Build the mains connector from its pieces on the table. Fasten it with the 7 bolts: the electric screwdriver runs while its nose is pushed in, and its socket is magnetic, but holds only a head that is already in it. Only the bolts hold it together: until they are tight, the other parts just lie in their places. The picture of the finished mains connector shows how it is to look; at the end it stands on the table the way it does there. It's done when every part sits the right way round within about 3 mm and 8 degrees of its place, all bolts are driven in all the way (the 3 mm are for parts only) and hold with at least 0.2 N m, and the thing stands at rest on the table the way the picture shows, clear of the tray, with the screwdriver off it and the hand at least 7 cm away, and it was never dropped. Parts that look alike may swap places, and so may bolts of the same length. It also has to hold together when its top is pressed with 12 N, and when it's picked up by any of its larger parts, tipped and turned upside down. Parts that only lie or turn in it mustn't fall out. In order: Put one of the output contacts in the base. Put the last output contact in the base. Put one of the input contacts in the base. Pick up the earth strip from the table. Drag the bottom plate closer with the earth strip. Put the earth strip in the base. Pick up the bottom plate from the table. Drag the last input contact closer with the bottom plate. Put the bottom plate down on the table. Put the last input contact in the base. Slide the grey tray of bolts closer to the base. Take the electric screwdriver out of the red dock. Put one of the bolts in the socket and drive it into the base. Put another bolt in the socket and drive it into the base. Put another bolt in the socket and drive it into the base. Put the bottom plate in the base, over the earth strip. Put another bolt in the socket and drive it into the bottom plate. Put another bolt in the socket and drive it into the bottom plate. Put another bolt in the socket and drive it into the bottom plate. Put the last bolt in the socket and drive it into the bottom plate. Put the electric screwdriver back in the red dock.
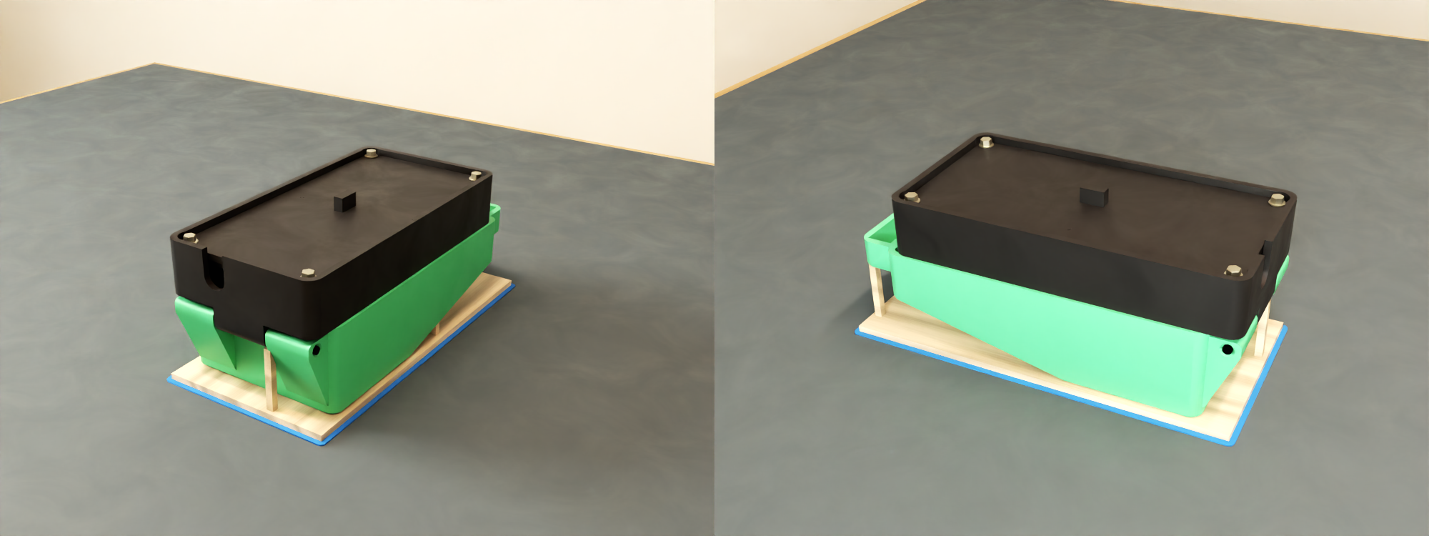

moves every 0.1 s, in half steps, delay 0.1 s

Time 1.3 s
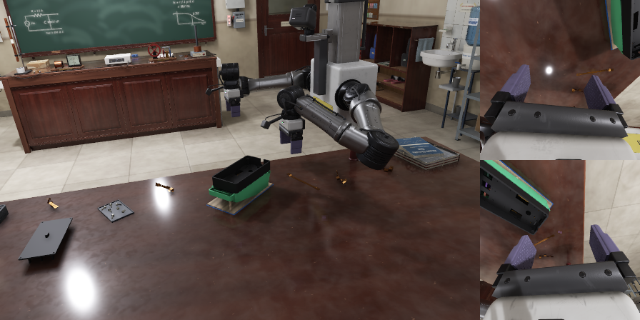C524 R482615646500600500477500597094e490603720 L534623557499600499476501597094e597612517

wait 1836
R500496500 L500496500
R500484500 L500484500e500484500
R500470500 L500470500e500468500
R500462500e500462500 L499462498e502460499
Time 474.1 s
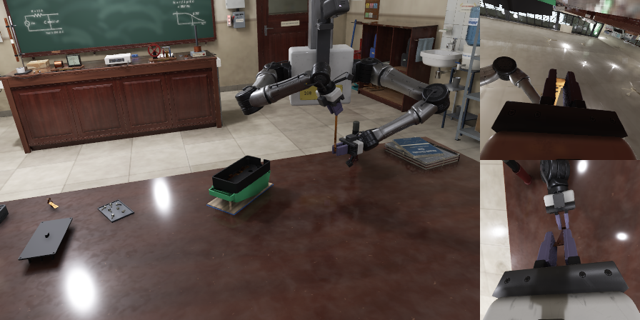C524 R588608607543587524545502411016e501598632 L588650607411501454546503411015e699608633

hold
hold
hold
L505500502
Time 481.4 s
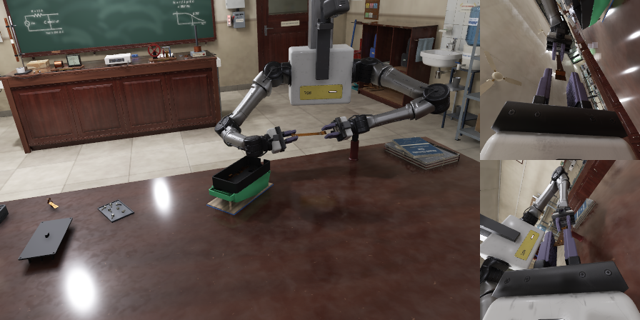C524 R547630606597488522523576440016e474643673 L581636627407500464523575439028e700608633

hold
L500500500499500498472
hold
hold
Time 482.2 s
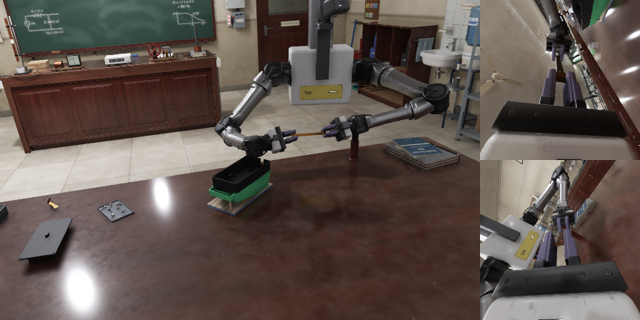C524 R547630606597488521523576440016e474643673 L580636627407500464524575438016e699608633

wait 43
R500500500500500500515
R500500500500500500514
hold
hold
hold
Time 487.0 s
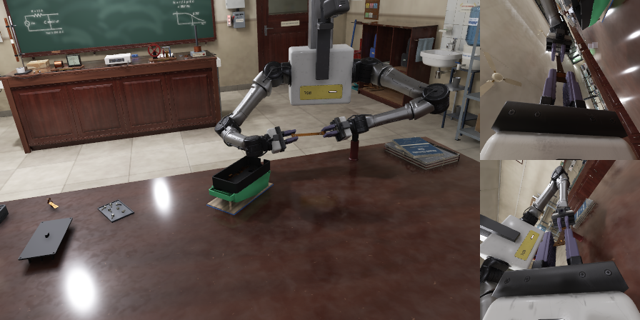C524 R547630606597488521523576440024e474643673 L580636627407500464524575438015e699608633

hold
R496500500
R485502497e505510504
R468504493
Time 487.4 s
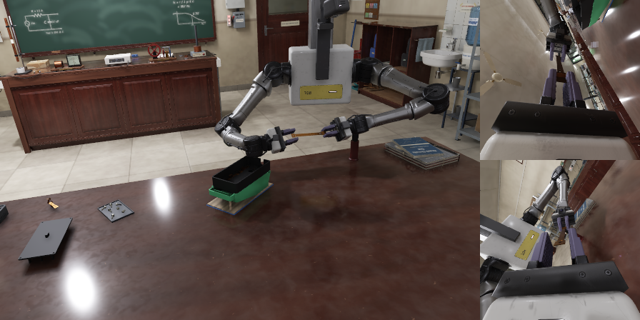C524 R546630606597488521523576440030e473643673 L580636627407500464524575438015e699608633

R447506486
R434508484 L501500497
R443506488 L508500489501496497500
R457504492501500502500e503504501 L517498477501492493500
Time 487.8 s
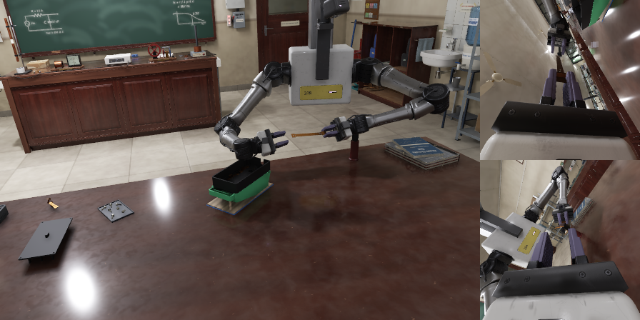C524 R535631603597488521523576440030e473643673 L580636626407500464524575438015e699608633

R457500492501502506500 L530496460500486488500
R454494496501504513504 L539496446500480484500
R460484502500504525500 L542496440501478481500e514440501
R473476508500506532500e465464511 L543494437500476479500
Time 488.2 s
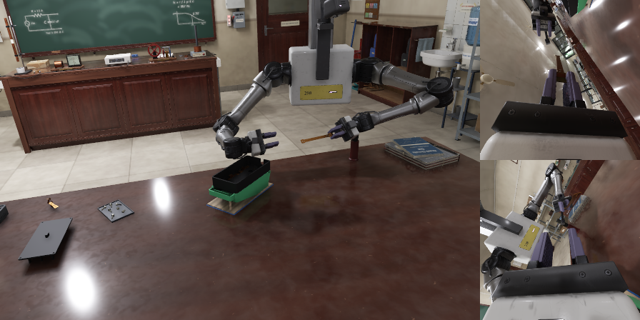C524 R526631602598494519516578440030e471641674 L587636617412509453538572442015e702601633

R485472511501508534500 L545494438500476479500
R489472513502508536500 L548494439500476479500
R487470514500506537500 L547492437500478479500
R484470512500506537500 L544492436500478479500
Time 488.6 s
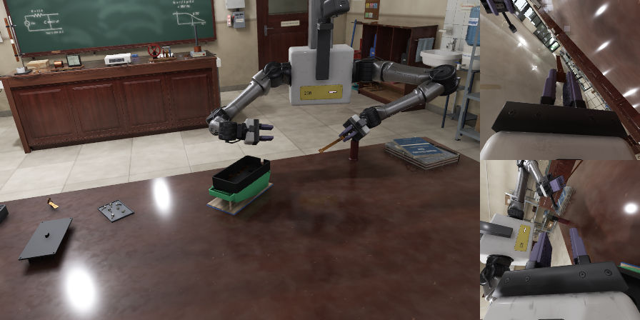C524 R522625605597520514493580440034e463633677 L596634604424521439558565451015e704589634

R484468512500506537500 L545494438500476479500
R485468513500508537500 L546494440500476479500e502466503
R485470515500508537500 L546494440500476479500e506480506
R483468514502508536504 L545492438501476481500e503484505
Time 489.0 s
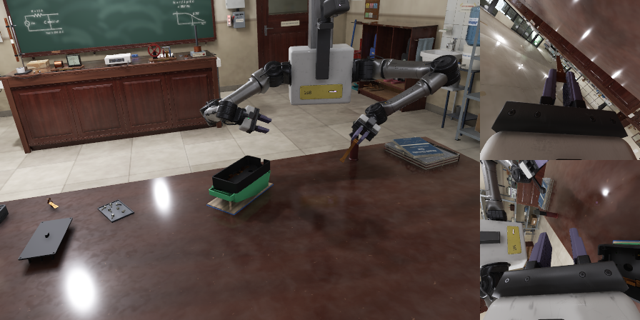C524 R518617608587548509465573441034e456619679 L607633589441533426576553464015e705578635

R483470514502506536500 L545494438501476481500
R482466512500506537500 L547490437500478479500e496478500
R484468512500506537500 L546492440500478479500e500494500
R483468514500508537505 L547494441500476479500
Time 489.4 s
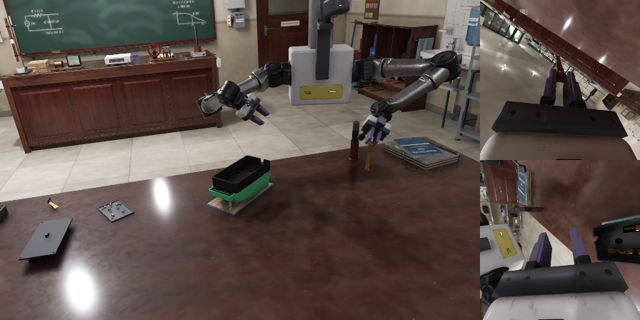C524 R515612610574568506447563443038e453613678 L616631577458540418587543476015e705575636

R483468514502508536500 L547494441498476480500e491490496
R482468512502508536500 L549492440498476480500e491496496
R483466514500506537500 L551492439500476479500
R483466514500506537500e499458487 L549488440500478479500e483488491
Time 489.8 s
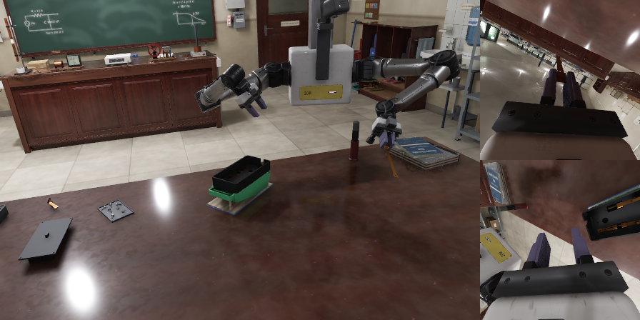C524 R511605613553585502428546448039e452605676 L626630564479544413595530492015e703574635

R482466512502506536500e500450488 L547490441501478481500e485502490
R480466513502508536500e500446491 L548492443501476481500
R481464515500508537500e501446493 L548492443500476479500
R481464515500506537500e502446492 L548490443500478479500e471494484
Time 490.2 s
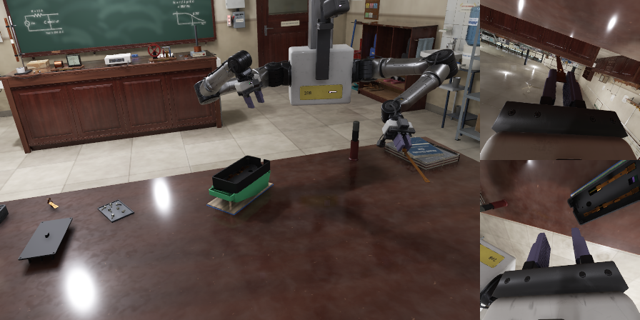C524 R507598616529596500416525452039e452595674 L637628552500546411598515509015e700573633

R482466512501506534500e505446493 L547490444498478480500e476508486
R483472510501506531500e504452495 L541494450500480484500e482522487
R489476509501504522500e503456501 L528492464500486488500
R494486506502502515500e500466504 L518496479500492491500
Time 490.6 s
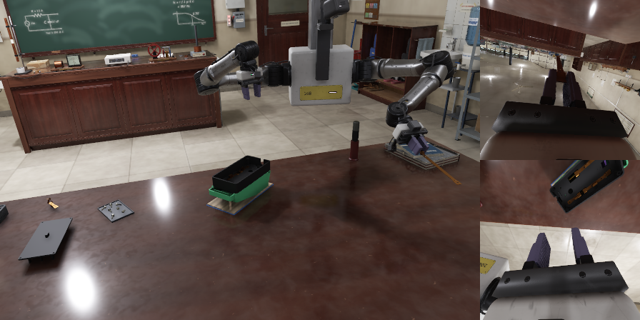C524 R503591619503600500410503456039e453582673 L647626540521545413597502524015e694574629

L509496491
L503500498499498498500
R500502500
hold
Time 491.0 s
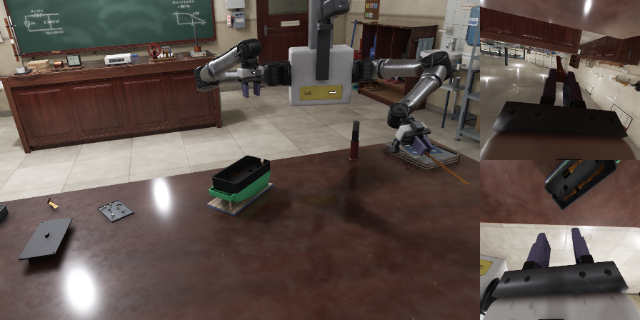C524 R503590619500600500410500456039e453580673 L648626538524544413596500526015e693574629

hold
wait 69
B500500498
B501500494
B502501489
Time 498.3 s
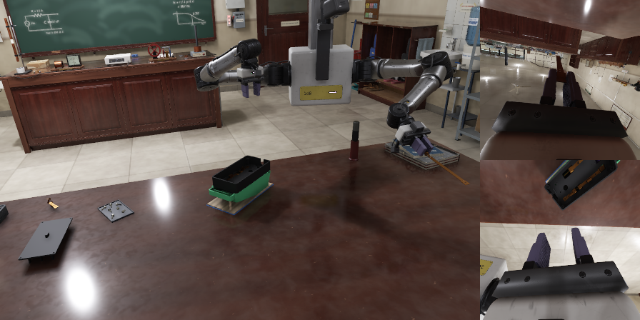C524 R503590619500600500410501456039e453580673 L647626538524543413597500526015e693574628

B502501484
B503501479
B504501475
B505502471
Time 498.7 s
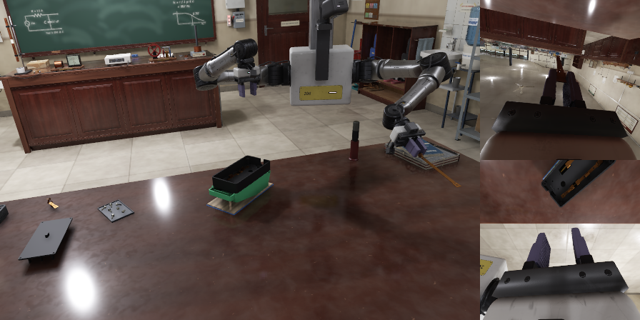C524 R497590623500600500408501461039e450580681 L638626535519544412598500521015e687574621

B506502467
B507503462
B508504458
B509504454
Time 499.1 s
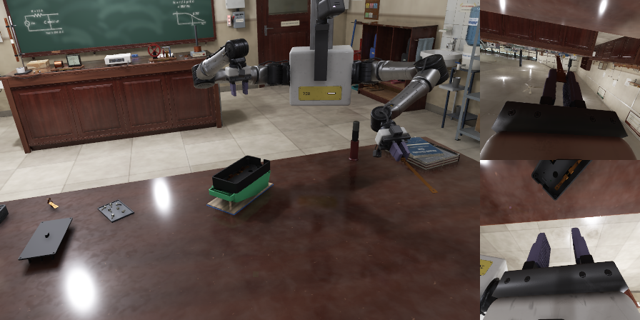C524 R489590630500600500405500469039e448580690 L621626529511543411599500512015e679574612

B510505450
B512507446
B514508442
B515510439
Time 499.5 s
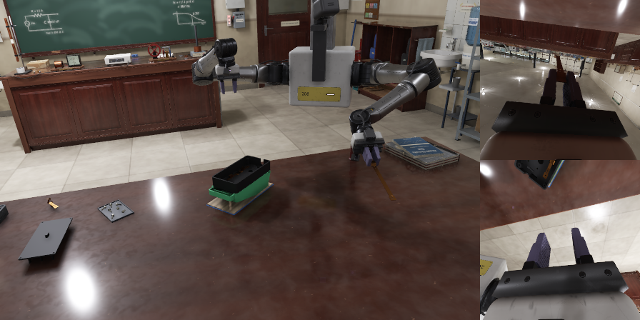C524 R477590643500600500401501486039e446580712 L590626522496544410600500496015e658574591

B515512436
B516514432
B518516429
B519518427
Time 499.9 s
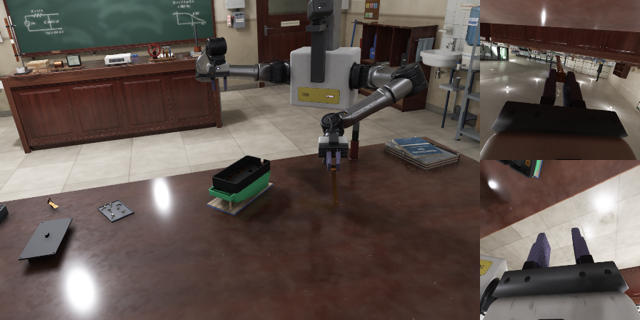C524 R468590657501600500400501503039e449580728 L559626518481544412598500479015e641574577

B519521425
B519524422
B519526420
B518529417
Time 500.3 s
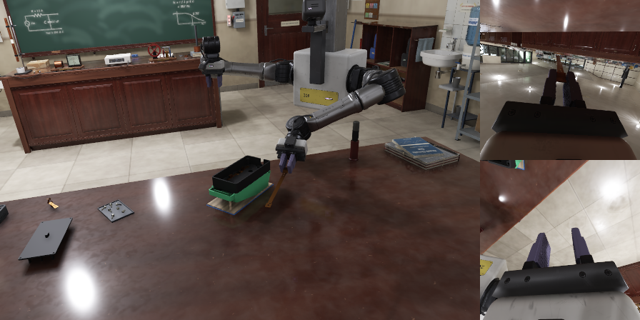C524 R462590675500600500403500525039e459580748 L520626520462544418591500458015e613574559

B517532416
B517534414
B515536414
B512538413
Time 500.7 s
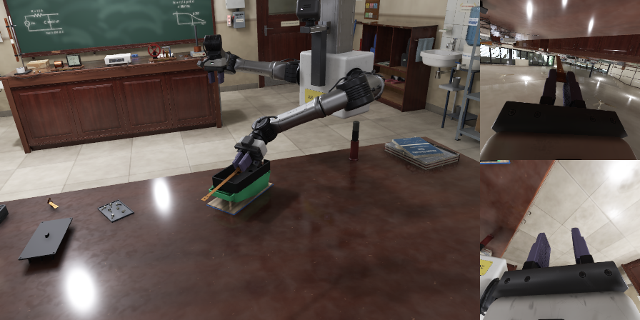C524 R465590698500600500414501551039e486580771 L478626532441544432575500434015e574574543

B510540412
B508541411
B505542410
B502542410
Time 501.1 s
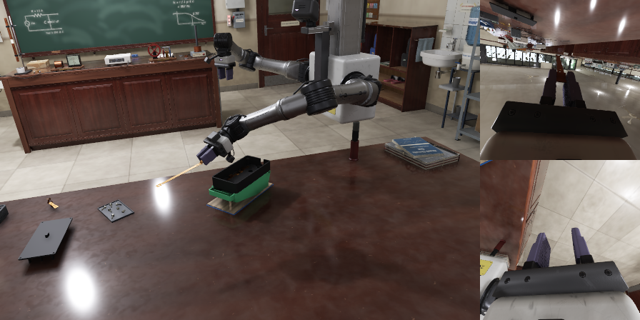C524 R478590716500600500430501571039e518580781 L447626553425544450556500417015e544574539

B499542411
B496541412
B494540412
B492539413
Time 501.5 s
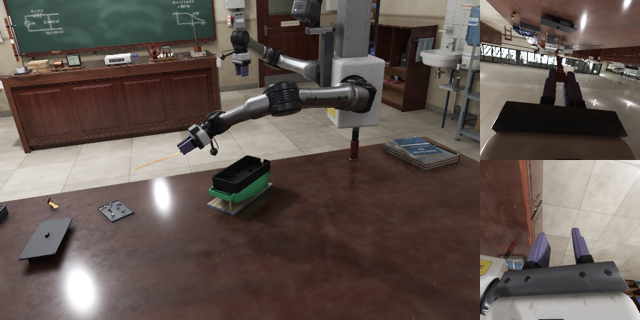C524 R501590731500600500451501587039e557580783 L428626581415544471532500405015e518574543

B490537414
B488534416
B486531417
B485529420
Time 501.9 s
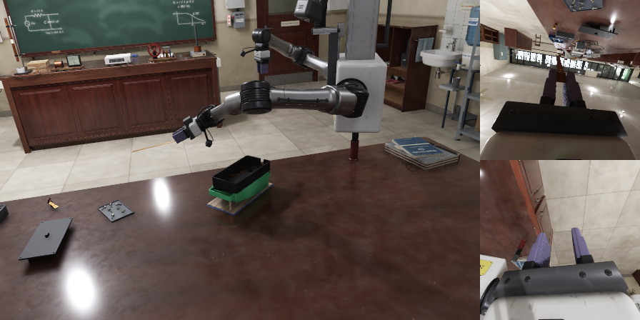C524 R525590739500600499472501596039e587580779 L421626610410544491510500400015e503574551

B484527421
B484524424
B484521426
B485518429
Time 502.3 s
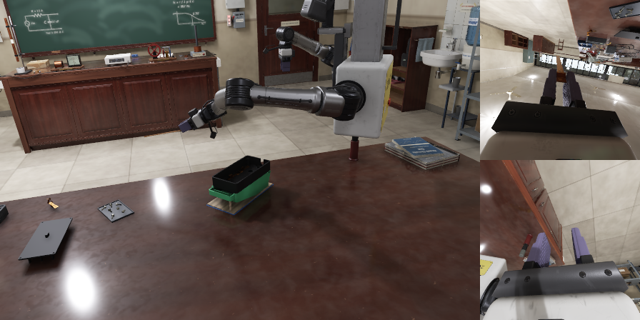C524 R556590744500600499495501600039e625580769 L425626643411544512487500401015e490574566

B485516431
B485513434
B486511438
B488510442
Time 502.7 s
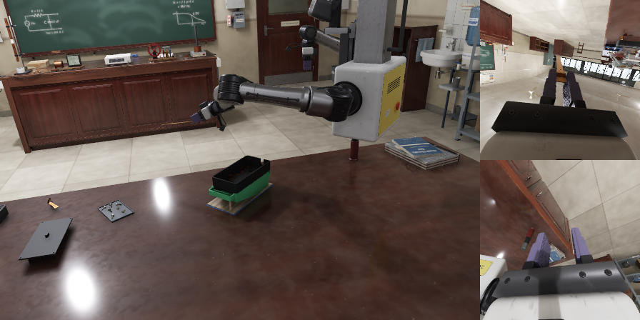C524 R585590745500600499515501599039e658580755 L436626673415543530466500406015e484574584

B489508446
B490506449
B491505453
B492505457
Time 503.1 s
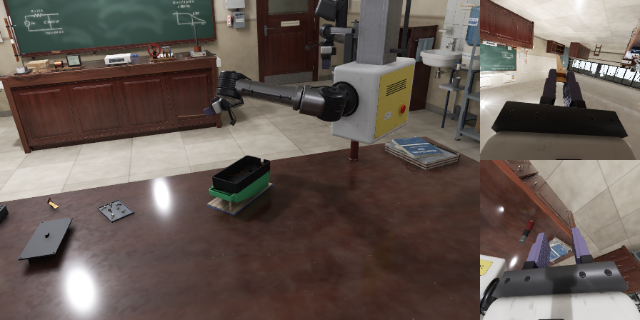C524 R611590743500600500533501594039e687580738 L452626699422544545450500413015e483574605

B493504461
B494502465
B495502469
B496502474
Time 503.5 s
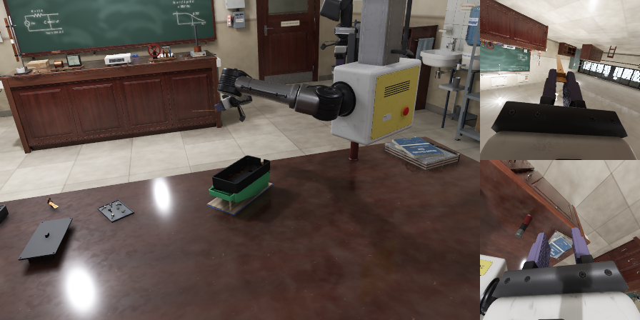C524 R626590741500600499542501591039e699580730 L462626712427543553442500419015e484574614

B497501479
B498500483
B499501487
B499501492
